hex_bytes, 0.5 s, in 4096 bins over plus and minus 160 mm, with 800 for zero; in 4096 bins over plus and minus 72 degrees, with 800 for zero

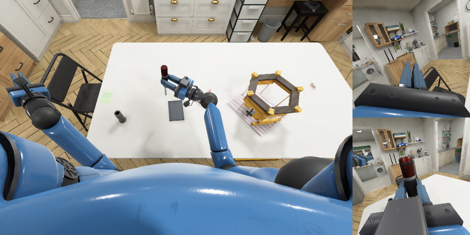R -49 518 450, -86 -5 50, 50 1 86, 30. L -586 409 362, -70 -8 71, 58 50 64, 8. Base. Head 0 64. Camera 826, 0 90 44, 100 0 0

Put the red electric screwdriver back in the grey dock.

713429C178E37F6809FFF800800800800800800E6F800800800800800
